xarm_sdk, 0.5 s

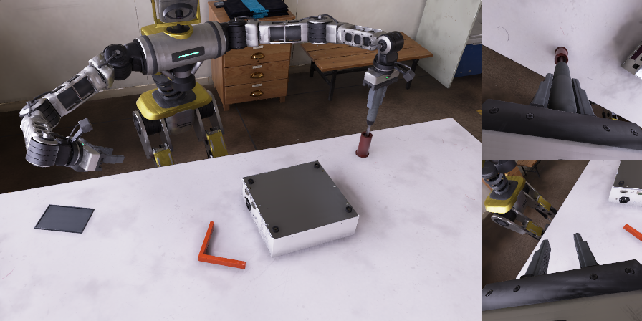R 380 -354 993, -28 77 -58, 94 35 0, 40. L 523 477 978, 0 -1 -100, 6 -100 1, 30. Base. Camera 1301 -482 1710, -66 38 -65, 50 87 0
right.set_servo_cartesian([380.5, -353.9, 993.3, 179.9, -54.7, 110.4])
right.set_gripper_position(310)
left.set_servo_cartesian([522.7, 477.2, 978.1, 179.7, -0.2, 3.6])
left.set_gripper_position(233)
base.move(0.0, 0.0, 0.0)

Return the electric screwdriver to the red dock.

right.set_servo_cartesian([380.3, -354.1, 993.3, 179.9, -54.7, 110.4])
left.set_servo_cartesian([523.2, 478.4, 931.6, 179.7, -0.2, 3.7])
left.set_gripper_position(0)
base.move(0.1, 0.0, 0.0)
